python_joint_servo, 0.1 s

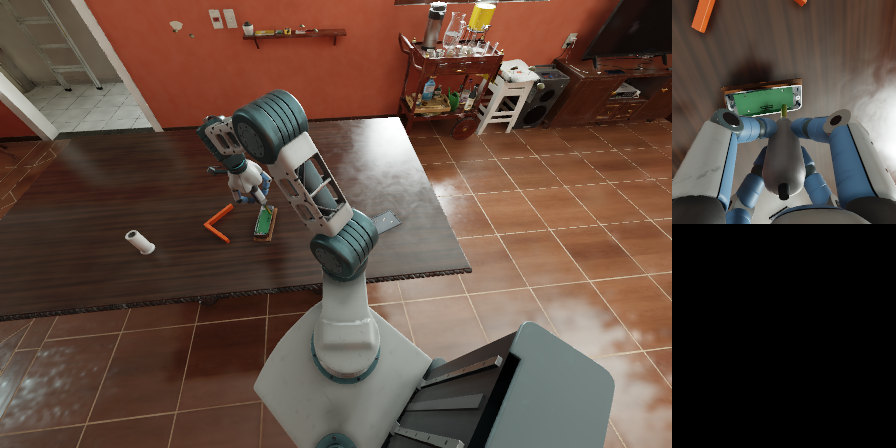R joints 47 -52 29 98 19 49 90, 598 -160 158, 7 -21 -98, -15 -97 19, 28, tips 0 -24 156, 24 0 157, 0 23 157, -23 0 157. Torso joints 591. Base. Head -48 53. Camera -10 107 795, 40 -45 -80, -74 -67 0
arm.servo_j([0.816, -0.913, 0.507, 1.710, 0.327, 0.852, 1.563])
arm.gripper.move(0.028)
arm.move_thumb(0.000, -0.024, 0.156)
arm.move_index(0.024, 0.000, 0.157)
arm.move_middle(0.000, 0.023, 0.157)
arm.move_ring(-0.023, 0.000, 0.157)
torso.move(0.591)
base.move(0.000, 0.000, 0.000)
head.move(-0.837, 0.923)

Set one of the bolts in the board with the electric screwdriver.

arm.servo_j([0.842, -0.840, 0.528, 1.642, 0.197, 0.916, 1.559])
arm.gripper.move(0.013)
arm.move_thumb(-0.001, -0.003, 0.145)
arm.move_index(-0.014, 0.011, 0.131)
arm.move_middle(-0.006, -0.017, 0.129)
arm.move_ring(0.019, 0.010, 0.126)
head.move(-0.836, 0.923)
